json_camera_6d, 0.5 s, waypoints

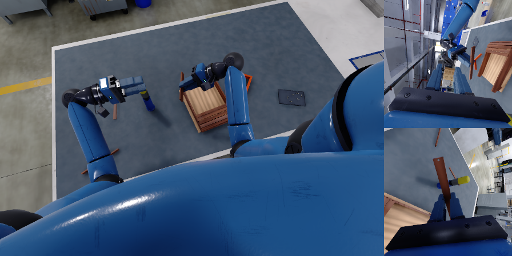R -34 -176 745, -80 23 55, -57 -54 -62, 15. L -179 -153 617, 96 -26 11, 0 37 93, 30. Base. Camera 880, 0 -37 -93
{"right": {"position": [-0.034, -0.176, 0.745], "rotation": [-0.152, 0.810, -0.567, -0.575, -0.539, -0.616], "gripper": 0.015}, "left": {"position": [-0.179, -0.153, 0.617], "rotation": [0.283, 0.891, -0.354, -0.001, 0.370, 0.929], "gripper": 0.030}, "base": [0.000, 0.000, 0.000]}

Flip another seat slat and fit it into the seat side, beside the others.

{"right": {"position": [0.026, -0.156, 0.823], "rotation": [-0.602, 0.626, -0.496, -0.735, -0.678, 0.035], "gripper": 0.008}, "left": {"position": [-0.179, -0.158, 0.605], "rotation": [0.283, 0.894, -0.347, 0.000, 0.362, 0.932], "gripper": 0.030}, "base": [0.000, 0.000, 0.000]}
